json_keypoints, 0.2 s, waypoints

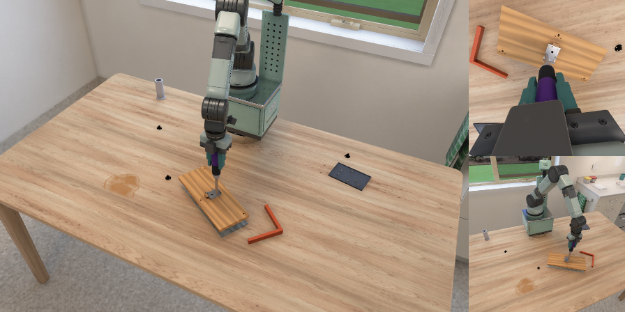R 461 106 217, 1 0 -100, 0 -100 0, 31. Camera 1369 608 1160, -68 -32 -66, -44 90 1
{"arm": {"points": [460.4, 105.7, 337.1, 461.2, 130.9, 217.0, 461.1, 80.2, 217.1]}}

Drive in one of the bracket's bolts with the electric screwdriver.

{"arm": {"points": [460.8, 104.9, 332.1, 460.9, 114.7, 212.0, 460.9, 94.7, 212.1]}}
